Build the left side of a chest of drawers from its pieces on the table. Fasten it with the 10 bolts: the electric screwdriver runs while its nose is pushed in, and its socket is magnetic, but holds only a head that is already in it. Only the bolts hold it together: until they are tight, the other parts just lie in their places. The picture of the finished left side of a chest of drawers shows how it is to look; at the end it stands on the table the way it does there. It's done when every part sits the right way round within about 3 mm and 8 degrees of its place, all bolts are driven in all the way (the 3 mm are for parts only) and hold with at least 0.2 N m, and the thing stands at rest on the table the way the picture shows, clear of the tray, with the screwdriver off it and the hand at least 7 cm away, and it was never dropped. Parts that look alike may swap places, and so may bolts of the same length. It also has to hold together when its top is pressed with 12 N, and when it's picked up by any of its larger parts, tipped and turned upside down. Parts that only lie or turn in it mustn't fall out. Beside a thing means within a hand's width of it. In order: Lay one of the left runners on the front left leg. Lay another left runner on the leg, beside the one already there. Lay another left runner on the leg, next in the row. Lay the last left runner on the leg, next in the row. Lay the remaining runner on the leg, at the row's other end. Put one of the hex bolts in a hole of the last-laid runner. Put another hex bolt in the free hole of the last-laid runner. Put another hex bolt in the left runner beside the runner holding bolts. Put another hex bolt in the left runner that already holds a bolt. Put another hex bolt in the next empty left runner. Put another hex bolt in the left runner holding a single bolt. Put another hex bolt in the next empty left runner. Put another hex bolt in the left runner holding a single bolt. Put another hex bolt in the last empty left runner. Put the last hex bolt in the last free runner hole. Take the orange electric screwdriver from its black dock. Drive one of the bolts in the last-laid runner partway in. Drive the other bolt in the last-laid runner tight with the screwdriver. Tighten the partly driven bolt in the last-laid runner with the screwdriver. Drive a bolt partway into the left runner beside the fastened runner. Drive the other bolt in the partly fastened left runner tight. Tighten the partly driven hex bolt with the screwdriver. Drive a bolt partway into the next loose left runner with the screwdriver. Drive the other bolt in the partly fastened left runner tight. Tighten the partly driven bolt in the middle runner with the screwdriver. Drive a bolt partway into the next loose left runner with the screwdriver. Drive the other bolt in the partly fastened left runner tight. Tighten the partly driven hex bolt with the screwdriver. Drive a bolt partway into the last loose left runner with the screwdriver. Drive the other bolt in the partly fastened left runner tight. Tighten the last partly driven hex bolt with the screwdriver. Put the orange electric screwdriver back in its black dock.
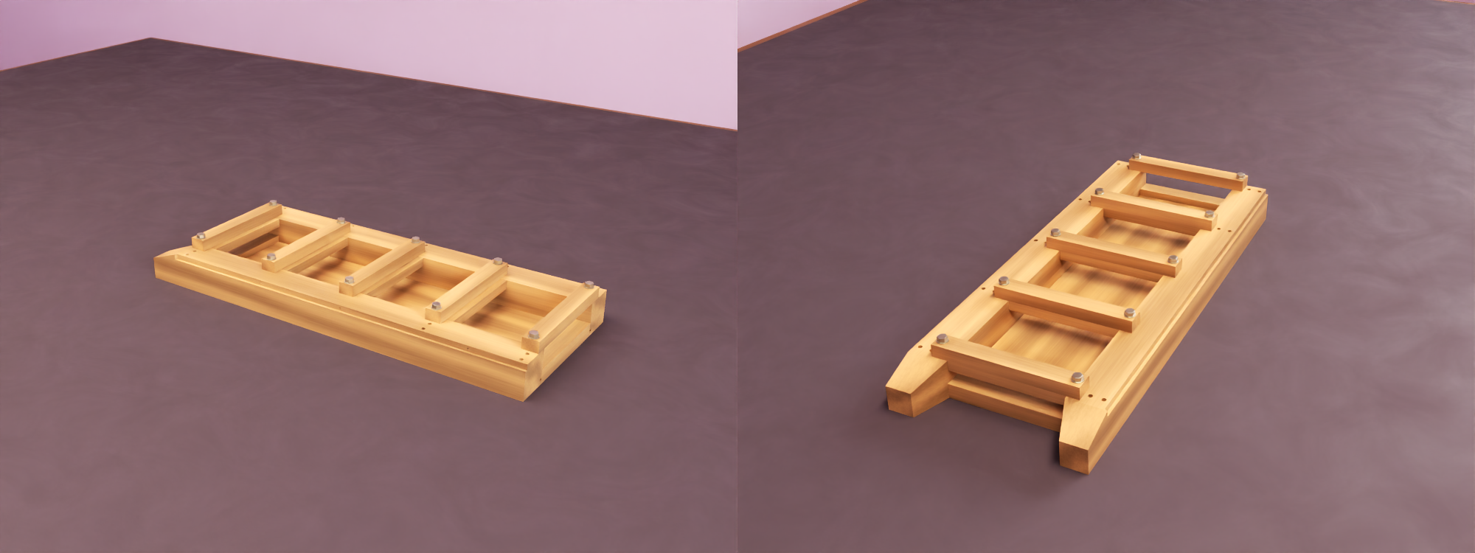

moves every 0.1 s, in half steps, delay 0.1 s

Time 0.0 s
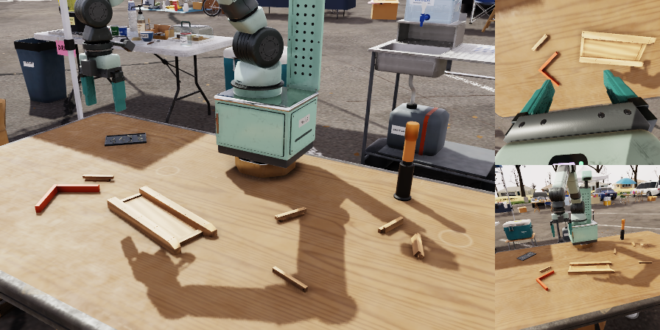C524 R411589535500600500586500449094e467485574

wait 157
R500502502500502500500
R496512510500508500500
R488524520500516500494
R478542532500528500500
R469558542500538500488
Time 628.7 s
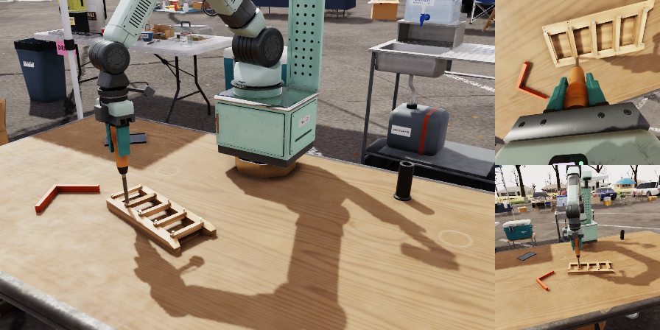C524 R423612515500600496569497428034e464495556

hold
R498508504
hold
hold
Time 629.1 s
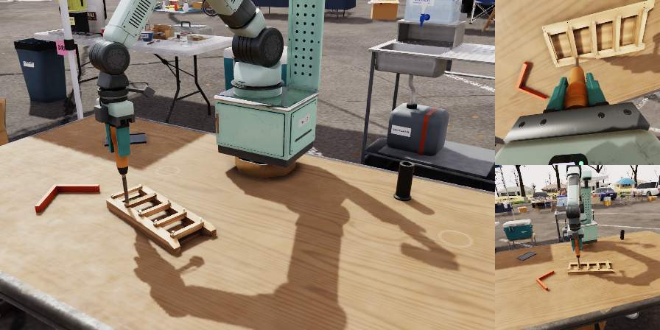C524 R423613515500600497569497428034e464495556

R498510504
hold
hold
R498508504
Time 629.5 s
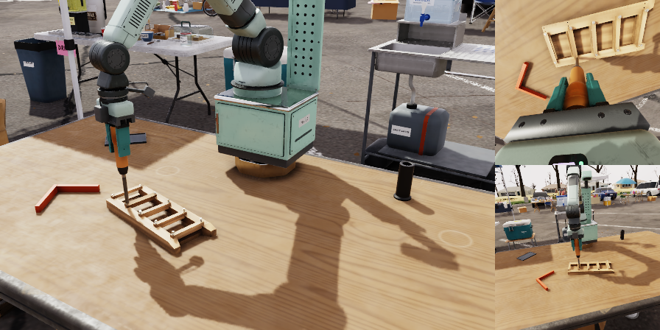C524 R423613515500600496569497428034e464495556

hold
hold
hold
hold
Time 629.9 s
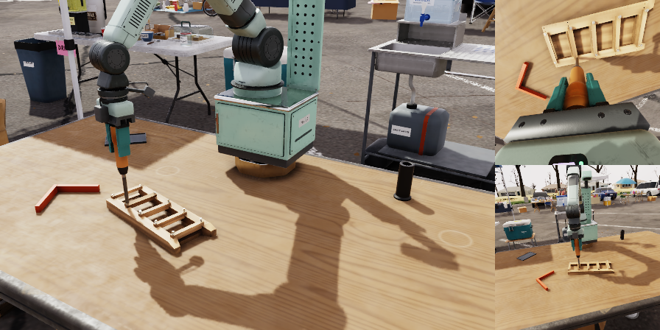C524 R423613515500600496569497428034e464495556

hold
hold
hold
R498506504
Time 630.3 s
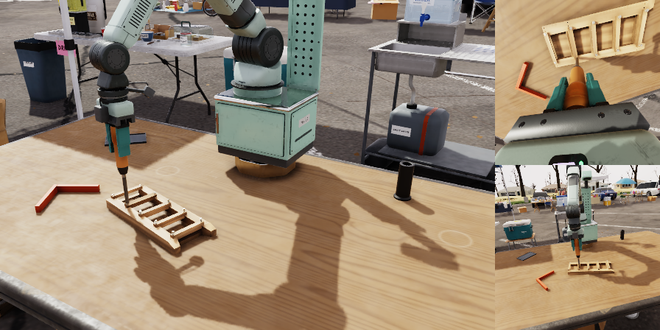C524 R423613515500600496569497428034e464495556

R498502504
R496500504
R496498502
hold
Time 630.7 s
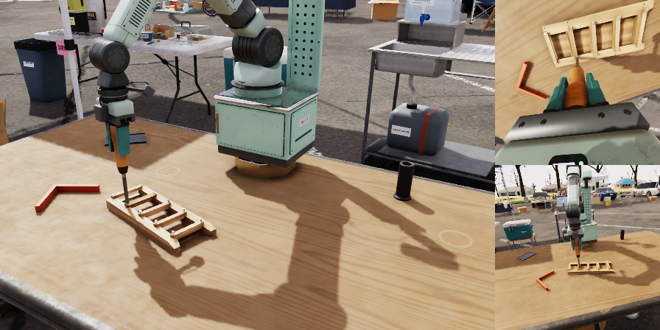C524 R423612515500600496569497428034e464495557

R498502504
hold
hold
hold
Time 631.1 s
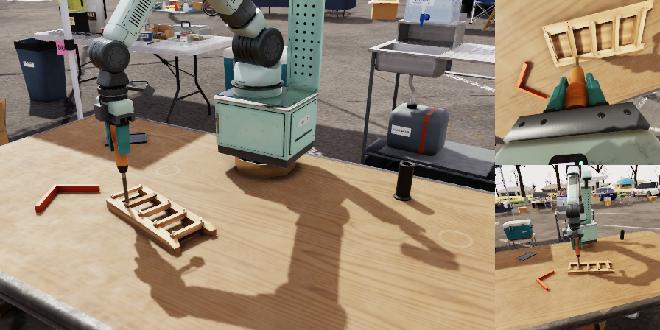C524 R423612515500600496569497428034e465495557

hold
hold
R498502502
R496500502
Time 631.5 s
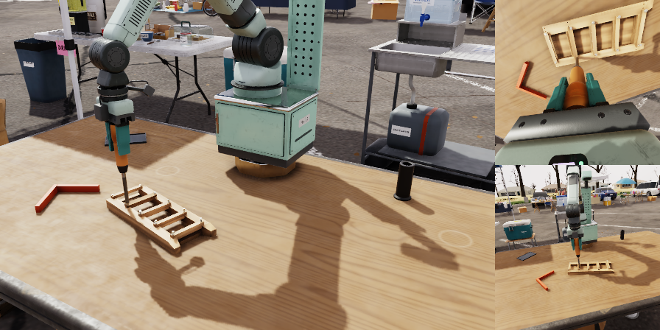C524 R423612515500600496569497428034e465495557

hold
hold
hold
R496502504
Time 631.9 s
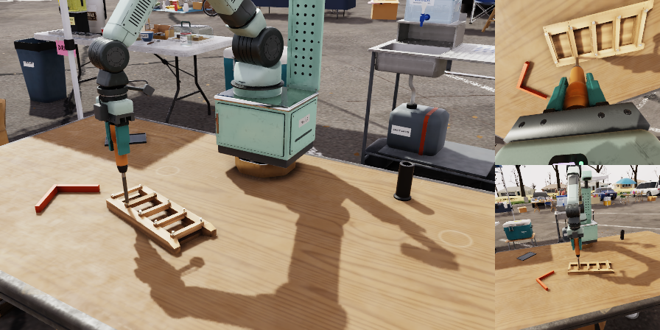C524 R422611515500600497569498428034e465495557

R496500506
R496500508
R496502506
R494502506
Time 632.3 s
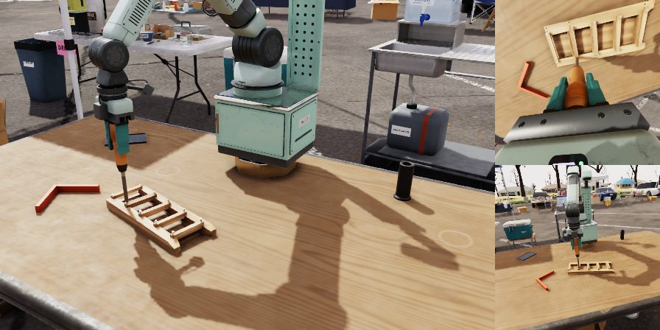C524 R422611516500600497569498428034e465495557

R494502506
R496502502
R498502498
R500500496
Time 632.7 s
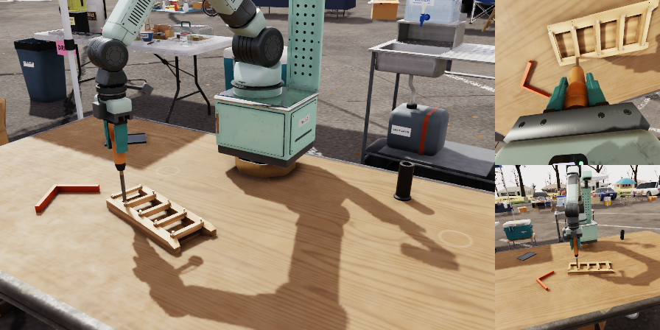C524 R421611517499600498569499428034e465495557

R502500494
hold
R504500496
R504500500
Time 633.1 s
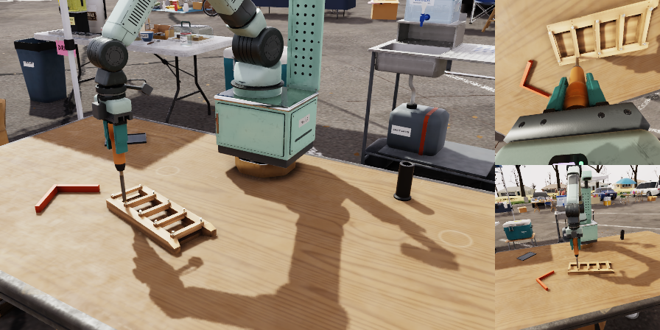C524 R421611516499600498569500428034e465495556

R502500504
hold
R500500504
R498502502
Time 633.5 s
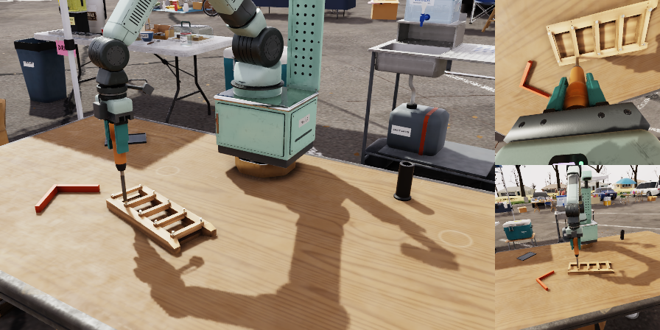C524 R421611517499600498569499428034e465494557

hold
R498500500
R500500498
hold
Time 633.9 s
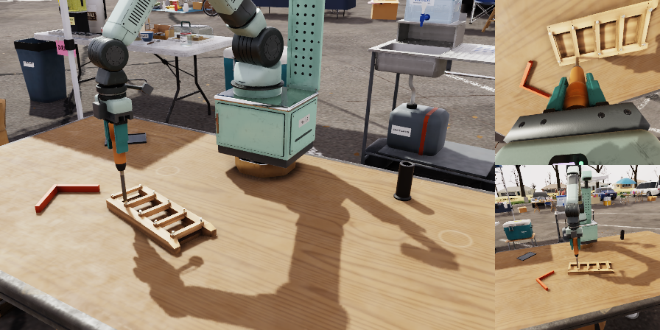C524 R421611517499600498569499428034e465495557

hold
hold
hold
hold
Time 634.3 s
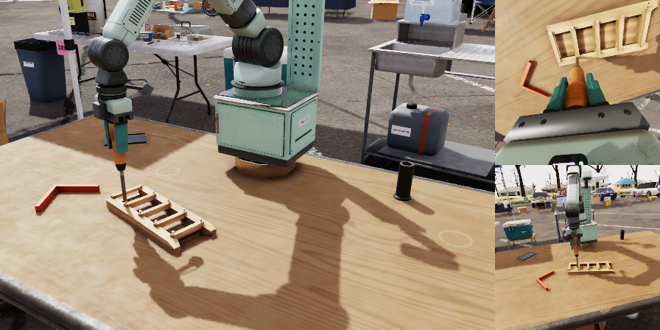C524 R421611517499600498569499428034e465495557

hold
R500502500
R500506500
R500508500
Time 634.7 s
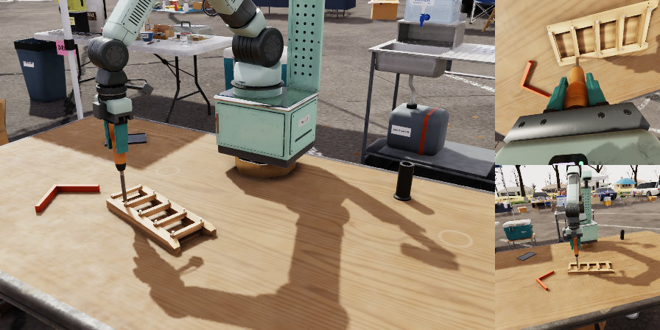C524 R421611517499600498569499428034e465495557

hold
R500506500
R498508500
hold
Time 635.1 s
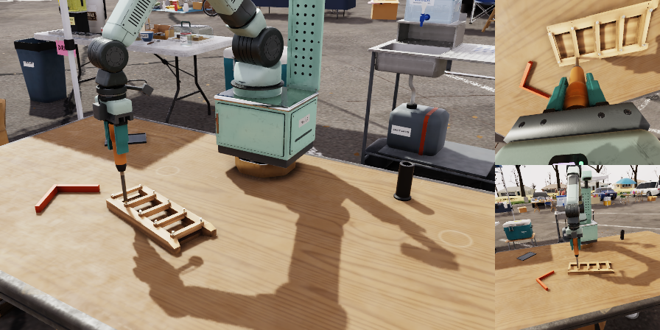C524 R421611517499600498569499428034e465495557

R500508498
hold
hold
R500508500
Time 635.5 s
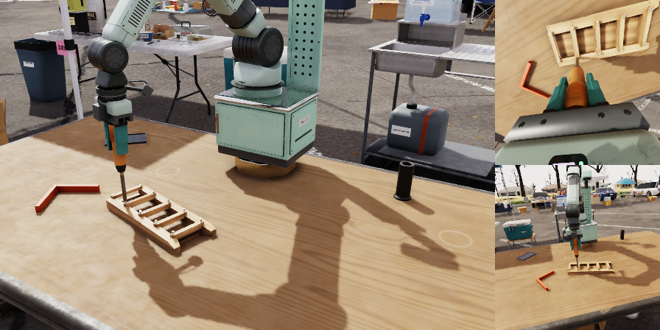C524 R421612517499600499569500428034e465495556

hold
hold
R500508500
hold
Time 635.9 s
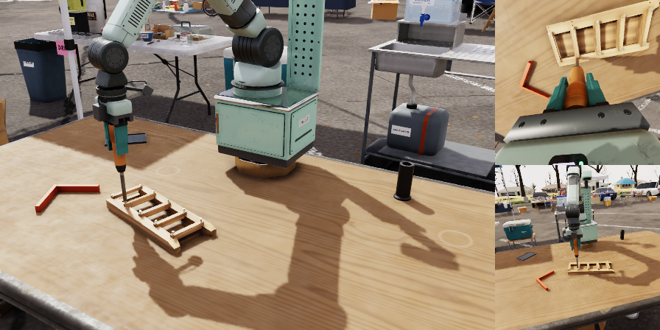C524 R421612517499600498569500428034e465495556

hold
R500510500
hold
hold
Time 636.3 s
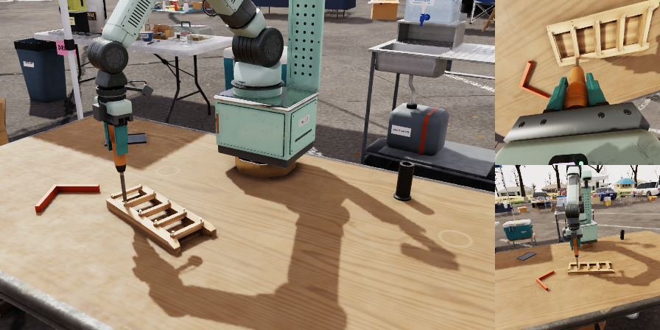C524 R421612517499600498569499428034e465495556

R500508500
hold
hold
hold
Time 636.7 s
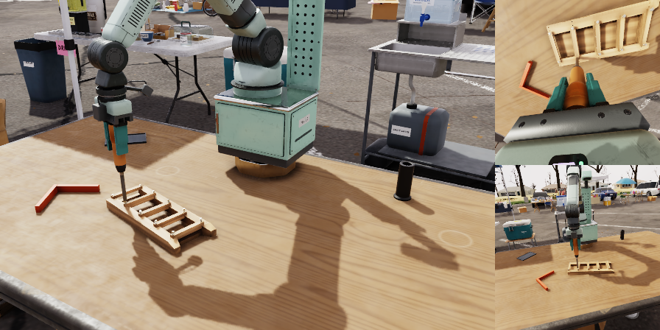C524 R421612517499600498569499428034e464495556

hold
hold
hold
hold
hold
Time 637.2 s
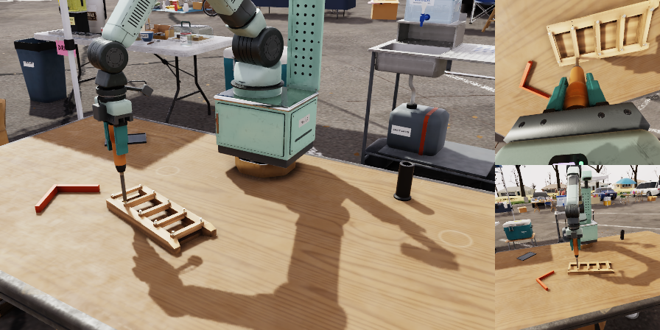C524 R421612517499600498569499428034e464495556

hold
R500500500
R500492500
R500486500
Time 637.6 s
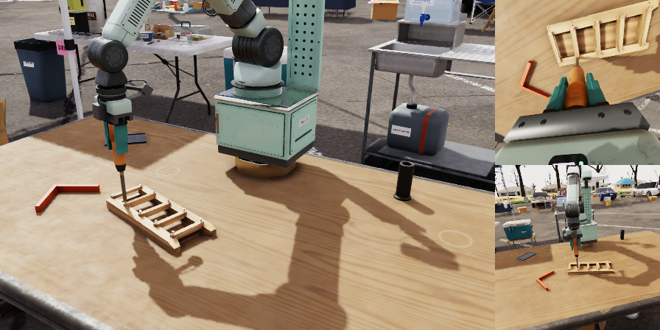C524 R421611517499600498569499428034e465495557

R500482498
R500480494
R496484490
R494494486
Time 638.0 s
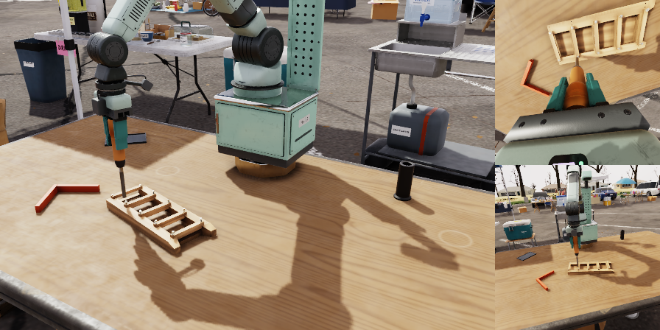C524 R421608516499600498569499428034e466494557

R494502488
R498502492
hold
hold
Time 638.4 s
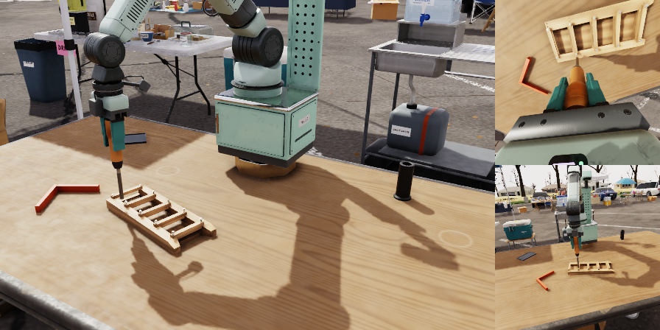C524 R420608514499600498569499428034e466495556

hold
hold
hold
hold
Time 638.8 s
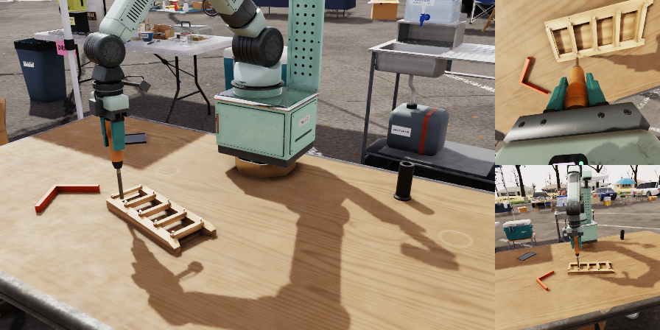C524 R420608514499600498569499428034e466495556

hold
hold
hold
hold
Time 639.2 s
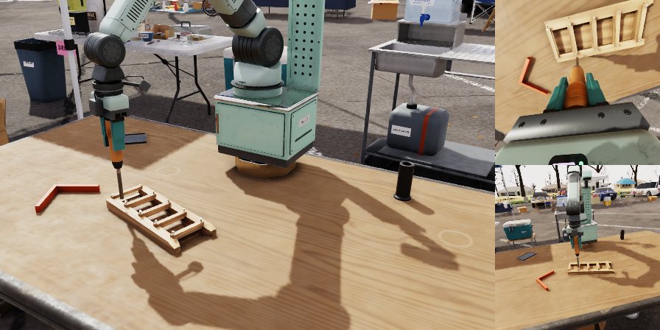C524 R420608514499600498569499428034e466495556

hold
hold
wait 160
R502502504
R506508510
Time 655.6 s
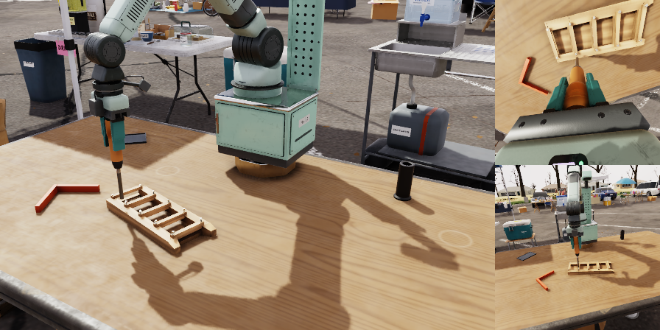C524 R420608514499600498569499428034e466495556

R508508512
R508504510
hold
R502500500
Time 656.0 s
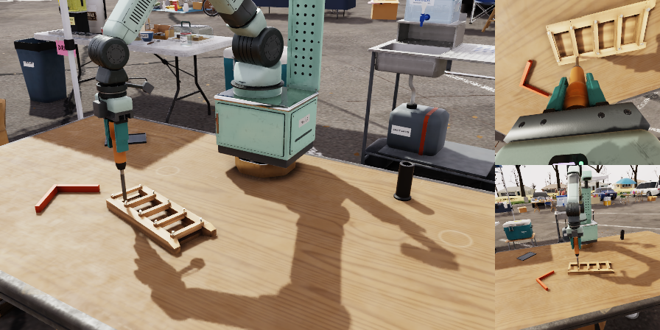C524 R422610516499600498569499428034e466494557

R500500500
hold
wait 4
R500500500
R502502500
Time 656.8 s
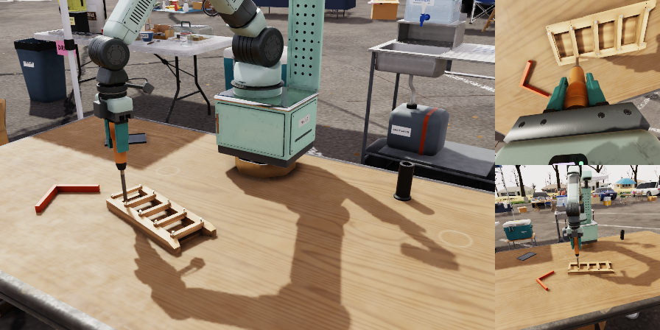C524 R422610516499600498569499428034e466494557

R502504500
R500504500
R500502500
hold
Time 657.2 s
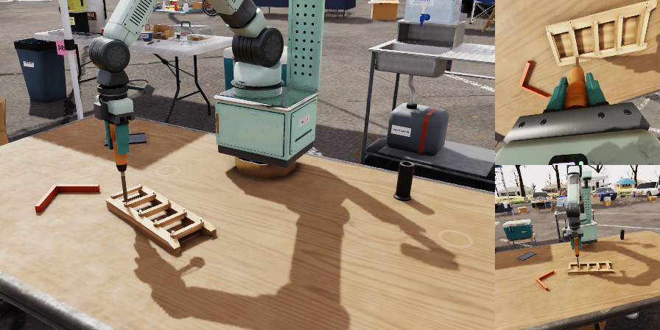C524 R422611516499600498569499428034e465495556

hold
hold
hold
hold
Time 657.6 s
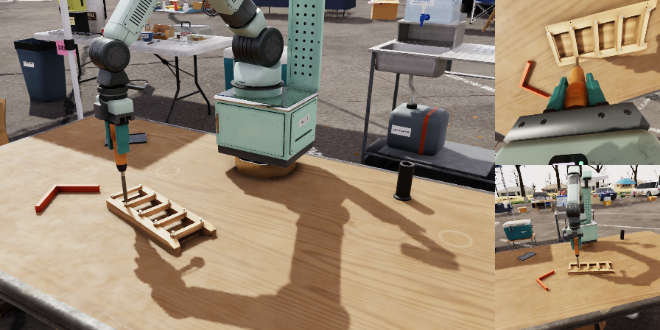C524 R422611516499600498569499428034e466495556

hold
hold
hold
hold
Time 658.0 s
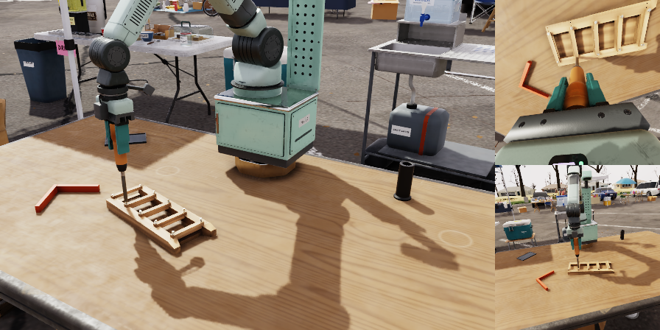C524 R422611516499600498569499428034e466495556

hold
R500502498
hold
R502500500
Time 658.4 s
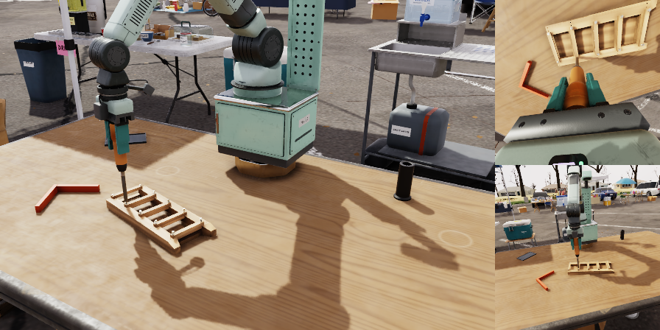C524 R422611516499600498569500428034e465495556

hold
R500500502
R498500502
R496500502
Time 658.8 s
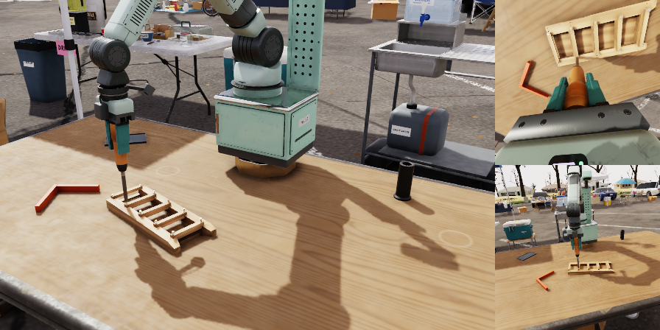C524 R422611516499600498569499428034e466494556

R496500500
R496500498
hold
R500500496
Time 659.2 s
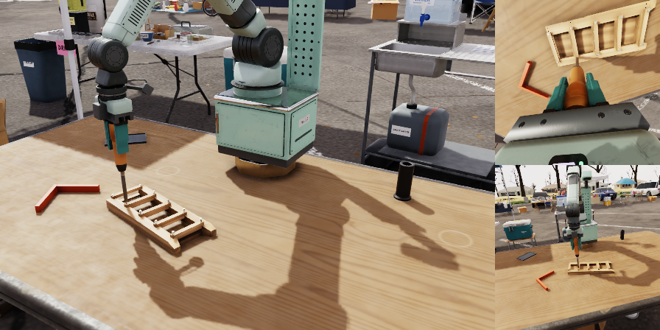C524 R422611516500600498569499428034e465495557

hold
R502500496
R502500500
R504500502
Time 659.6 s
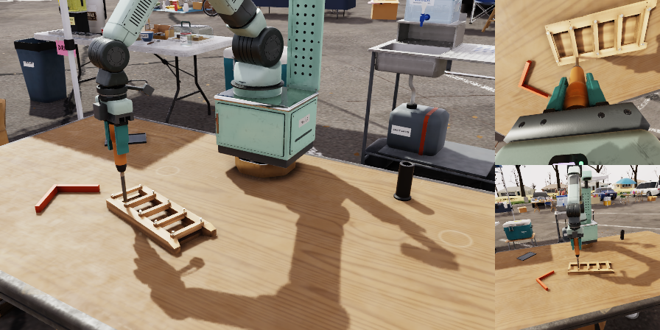C524 R422611516499600498569500428034e465495556

R502500504
R500500504
hold
R498500500
